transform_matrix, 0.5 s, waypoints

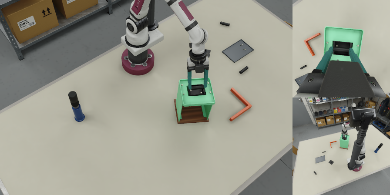R 392 27 976, 26 -8 -96, -53 -84 -7, 53. Camera 899 -643 2135, -43 33 -84, 61 79 0
matrix: 0.807 -0.532 0.256 0.392 -0.531 -0.843 -0.080 0.027 0.258 -0.071 -0.963 0.976; gripper: 0.053

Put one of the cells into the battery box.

matrix: 0.803 -0.540 0.252 0.392 -0.538 -0.839 -0.086 0.024 0.258 -0.067 -0.964 0.970; gripper: 0.044
